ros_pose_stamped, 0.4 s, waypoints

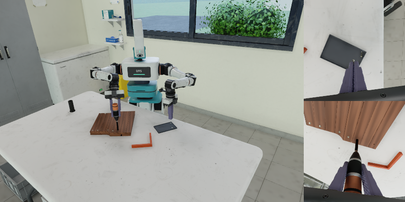R 691 -61 163, 53 13 -84, -25 97 -1, 36. L 551 298 76, 0 0 -100, -90 43 0, 2. Base. Camera 1914 384 875, -89 -14 -44, -14 99 -4
right_pose: {position: {x: 0.6912, y: -0.0609, z: 0.1628}, orientation: {x: -0.125, y: 0.951, z: 0.030, w: 0.282}}
right_gripper: {position: 0.0361}
left_pose: {position: {x: 0.5507, y: 0.2976, z: 0.0760}, orientation: {x: 0.532, y: -0.847, z: -0.001, w: 0.000}}
left_gripper: {position: 0.0018}
base: {forward: 0.0000, left: 0.0000, turn_left: 0.000}

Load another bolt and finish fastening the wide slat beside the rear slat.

right_pose: {position: {x: 0.6910, y: -0.0601, z: 0.1587}, orientation: {x: -0.124, y: 0.952, z: 0.033, w: 0.280}}
right_gripper: {position: 0.0000}
left_pose: {position: {x: 0.5493, y: 0.2786, z: 0.0751}, orientation: {x: 0.540, y: -0.842, z: 0.014, w: 0.011}}
left_gripper: {position: 0.0000}
